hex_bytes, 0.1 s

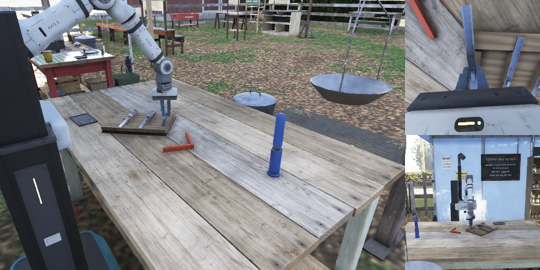R -173 494 1257, 1 100 0, -100 1 0, 16. Base. Camera 578, 0 44 90, 100 0 0

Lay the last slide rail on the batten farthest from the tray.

7748208507FF815870FF1800800800
